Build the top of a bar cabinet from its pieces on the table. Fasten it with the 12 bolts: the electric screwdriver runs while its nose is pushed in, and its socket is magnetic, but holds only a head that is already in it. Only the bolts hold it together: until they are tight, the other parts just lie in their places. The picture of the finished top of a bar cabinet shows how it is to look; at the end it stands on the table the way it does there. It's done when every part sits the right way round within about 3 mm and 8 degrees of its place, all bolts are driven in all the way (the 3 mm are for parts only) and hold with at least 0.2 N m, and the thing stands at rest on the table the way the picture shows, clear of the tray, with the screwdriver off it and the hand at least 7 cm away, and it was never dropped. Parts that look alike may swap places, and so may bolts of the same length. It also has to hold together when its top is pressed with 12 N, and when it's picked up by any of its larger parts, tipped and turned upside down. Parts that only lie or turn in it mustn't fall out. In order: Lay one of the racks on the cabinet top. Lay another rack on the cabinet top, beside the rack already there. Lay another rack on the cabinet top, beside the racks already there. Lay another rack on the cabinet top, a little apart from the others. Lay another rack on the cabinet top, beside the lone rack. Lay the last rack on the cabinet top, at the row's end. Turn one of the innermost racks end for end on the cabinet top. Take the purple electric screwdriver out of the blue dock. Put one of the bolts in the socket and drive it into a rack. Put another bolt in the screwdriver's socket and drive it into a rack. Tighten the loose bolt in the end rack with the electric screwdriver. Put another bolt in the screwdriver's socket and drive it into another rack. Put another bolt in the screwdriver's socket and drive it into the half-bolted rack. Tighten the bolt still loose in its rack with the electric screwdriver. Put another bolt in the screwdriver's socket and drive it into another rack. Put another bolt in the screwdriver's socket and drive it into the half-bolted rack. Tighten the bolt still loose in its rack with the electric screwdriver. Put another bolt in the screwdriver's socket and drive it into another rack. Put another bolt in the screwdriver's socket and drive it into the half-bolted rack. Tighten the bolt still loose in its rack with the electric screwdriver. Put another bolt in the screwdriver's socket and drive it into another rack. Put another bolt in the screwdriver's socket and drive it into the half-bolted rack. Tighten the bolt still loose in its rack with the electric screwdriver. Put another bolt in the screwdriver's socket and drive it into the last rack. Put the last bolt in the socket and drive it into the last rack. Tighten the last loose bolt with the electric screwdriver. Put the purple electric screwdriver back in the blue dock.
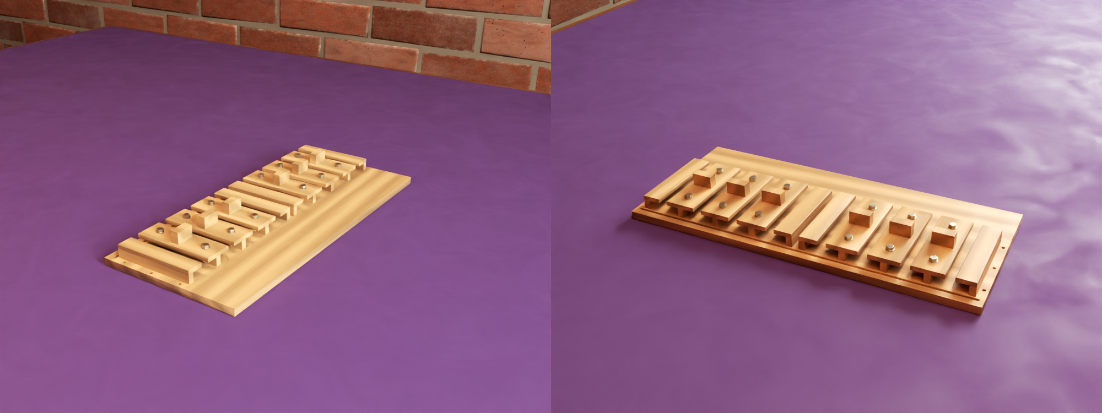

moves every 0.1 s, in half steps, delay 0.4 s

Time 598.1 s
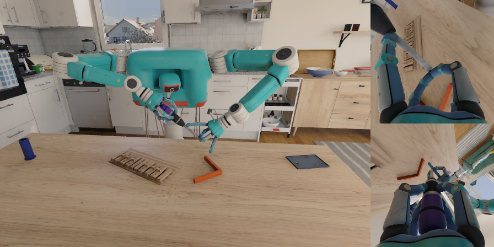C524 R483582459576565491565424498029t500479623i520500622m500521622r479500622e373526469 L513610455422562510513500599000t500506610i584500617m500495610r414500617e604526469

R501496502537532496500t499523487i474496484m495470481r532497479 Lt500498500
R502496501543538494500t499523487i474496484m495470481r532497479e496526501
R502496501546540493500t499523487i474496484m495470481r532497479
R502494501546540493500t499523487i474496484m495470481r532497479 L499496502
R502492501543538494500t499523487i474496484m495470481r532497479
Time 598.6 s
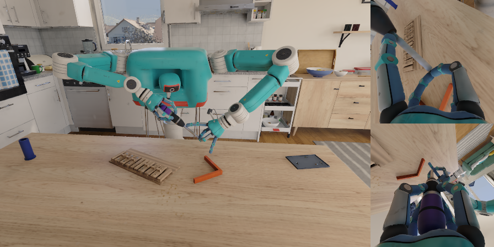C524 R483582459576564490564423496029t500479623i520500622m500521622r479500622e373527469 L513610455422562510513500599000t500506610i584500617m500495610r414500617e604526469

R501496502535528496500t499523487i474496484m495470481r532497479 Lt500499499
R504494501506504500500t499523487i474496485m495470482r532497480
R506494502476480505500t499523487i474496485m495470482r531497480
R506494502458464508500t499523487i474496485m495470482r531497480
R505494504453458509500t499523487i474496484m495470481r532497479
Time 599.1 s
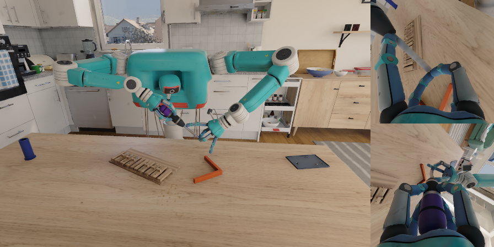C524 R483582459576564490550433445029t500479623i520500622m500521622r479500622e371535470 L513610455422562510513501599000t500505611i584500617m500495611r413500616e604527469

R505494504453458509500t499523487i474496485m495470482r532497479
R506494502453456509500t499523487i474496484m495470481r532497479e519458493
R506494502453456509500t499523487i474496484m495470481r532497479
R506494502460464507500t499523487i474496485m495470482r532497480
R503496503482484503500t499523487i474496484m495470481r532497479
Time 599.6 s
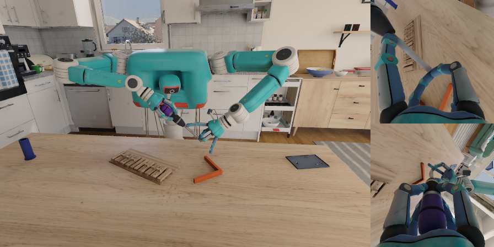C524 R484581459574566490560427467029t500479623i520500622m500521622r479500622e373531469 L513610455422562510513500599000t500505611i584500617m500495611r413500616e604527469

R501492502504504499500t499523487i474496485m495470482r532497479
R499492502520520497500t499523487i474496485m495470482r532497479
R498492501528526496500t499523487i474496484m495470481r532497479
R493494502529526494500t499523487i474496484m495470481r532497479
R487492502526524491500t499523487i474496484m495470481r532497479
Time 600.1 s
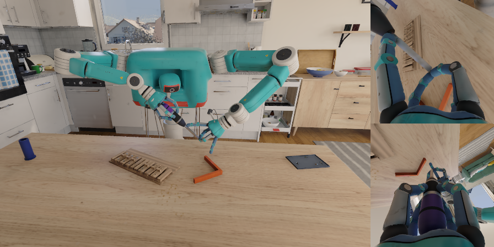C524 R485581459573568491569428511029t500479623i520500622m500521622r479500622e377523468 L513610455422562510513500599000t500505611i585500617m500495611r413500616e604527469

R480492503518518489500t499523487i474496484m495470481r532497479
R481490501509512490500t499523487i474496484m495470481r532497479
R487488500t499523487i474496485m495470482r532497480
R494488500501500498500t499523487i474496485m495470482r532497480
R498490499t499523487i474496485m495470481r532497479
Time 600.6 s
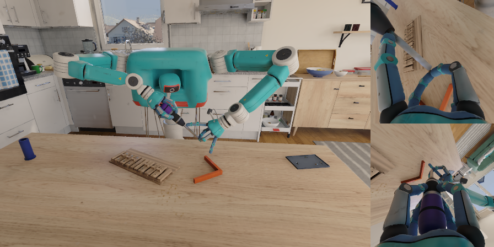C524 R483580459573567491565426480029t500479623i520500622m500521622r479500622e374527469 L513610455422562510513500599000t500505611i585500617m500495611r413500616e604527469

Rt499523487i474496484m495470481r532497479e502490501 L499498502
Rt499523487i474496484m495470481r532497479
Rt499523487i474496484m495470481r532497479
Rt499523487i474496484m495470481r532497479
Rt499523487i474496484m495470481r532497479
